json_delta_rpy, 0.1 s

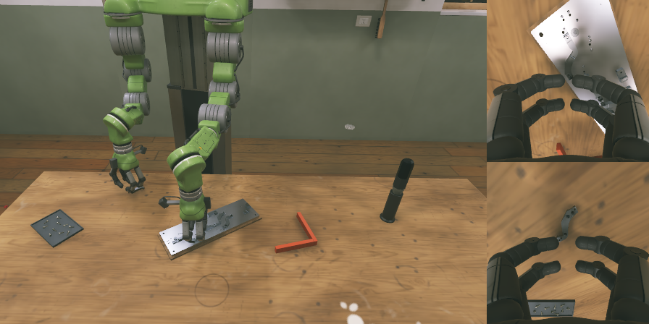R 432 -63 34, 9 -1 -100, 31 95 2, 19, tips 18 -18 131, 18 17 131, -18 18 131, -18 -18 131. L 586 267 51, -3 2 -100, -97 -25 2, 8, tips 18 12 131, 18 -12 131, -18 -12 131, -18 11 131. Base. Camera 1163 556 717, -81 -21 -55, -26 96 1

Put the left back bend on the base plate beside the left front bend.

{"right": {"position": {"x": 0.4, "y": -0.2, "z": -2.5}}, "left": {"grip": 0.07}}
